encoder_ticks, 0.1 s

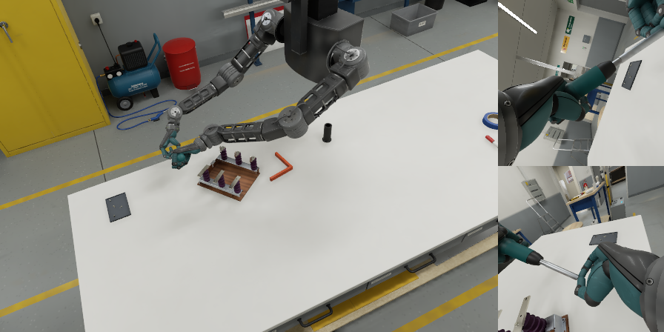R joints 37 19 -21 52 78 -46 6, 702 -176 133, 1 81 -58, 99 -8 -10, 0, tips 18 39 106, 19 51 108, 7 44 66, -10 42 59. L joints 65 3 -89 54 -15 -50 59, 762 -16 215, 68 37 -64, -71 53 -46, 0, tips 36 -63 103, 20 -36 71, 5 -34 70, -9 -32 64. Torso joints 427. Base. Camera 1076 1100 1340, -36 -60 -71, -81 58 -8
2465,2265,1809,2642,2940,1523,2120,0,18,39,106,19,51,108,7,44,66,-10,42,59,2787,2081,1030,2661,1879,1476,2716,0,36,-63,103,20,-36,71,5,-34,70,-9,-32,64,427,0,0,2048

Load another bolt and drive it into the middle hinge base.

2465,2265,1808,2643,2939,1523,2121,0,19,42,105,20,49,107,7,44,66,-10,42,59,2791,2061,1047,2645,1944,1441,2661,0,35,-65,102,21,-45,57,5,-45,56,-9,-42,55,427,0,0,2048
